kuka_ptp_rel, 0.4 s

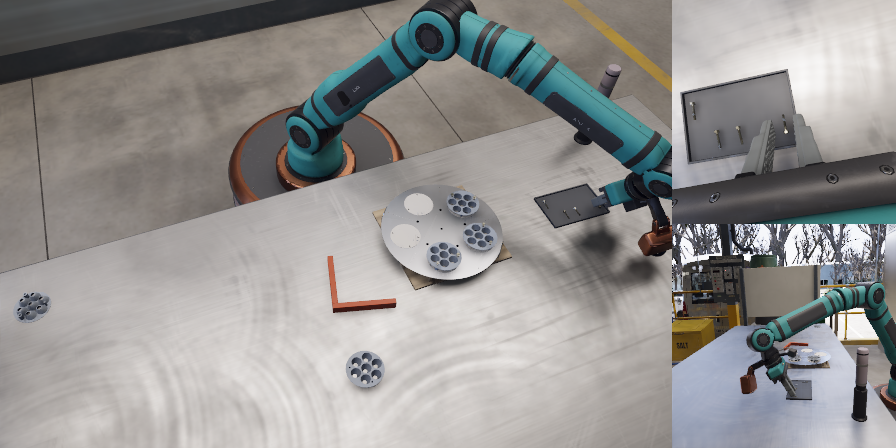R joints -54 33 74 16 97 32, 485 697 29, -45 -17 -88, -35 94 0, 22. Base. Camera 1384 87 1046, -63 -1 -78, -2 100 0

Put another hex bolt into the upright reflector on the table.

PTP_REL {A1 0.10, A2 0.06, A3 0.38, A4 -0.03, A5 -0.32, A6 -0.19}
GRIP(8.8)
